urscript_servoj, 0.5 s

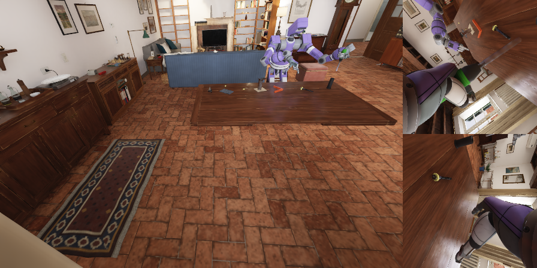R joints 85 31 -43 96 43 -66 -45, 672 -117 984, 68 -29 -68, 32 95 -8, 72, tips 15 -13 123, 15 105 124, 6 44 74, -10 40 66. L joints 76 37 13 74 88 -83 -140, 660 364 1105, 98 -16 -14, 17 98 14, 0, tips 15 -37 123, 18 -46 124, 6 -41 76, -10 -39 73. Torso joints 392. Base. Camera 2602 -933 1571, -80 -9 -59, -7 100 -5
servoj([1.4908, 0.5368, -0.7553, 1.6772, 0.7439, -1.1563, -0.7782]) # right
rq_move(63) # right
set_thumb([0.015, -0.013, 0.123]) # right
set_index([0.015, 0.105, 0.124]) # right
set_middle([0.006, 0.044, 0.074]) # right
set_ring([-0.010, 0.040, 0.066]) # right
servoj([1.3256, 0.6377, 0.2184, 1.2982, 1.5306, -1.4418, -2.4423]) # left
rq_move(255) # left
set_thumb([0.015, -0.037, 0.123]) # left
set_index([0.018, -0.046, 0.124]) # left
set_middle([0.006, -0.041, 0.076]) # left
set_ring([-0.010, -0.039, 0.073]) # left
set_torso([0.392])
set_base([0.000, 0.000, 0.0000])

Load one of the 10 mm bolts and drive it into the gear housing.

servoj([1.5160, 0.6130, -0.5426, 1.3274, 1.1290, -1.3956, -0.6141]) # right
rq_move(65) # right
set_thumb([0.015, -0.012, 0.123]) # right
servoj([1.3295, 0.6403, 0.2135, 1.2983, 1.5283, -1.4453, -2.4348]) # left
set_thumb([0.022, -0.063, 0.113]) # left
set_index([0.023, -0.022, 0.110]) # left
set_middle([0.006, -0.042, 0.072]) # left
set_ring([-0.010, -0.040, 0.066]) # left
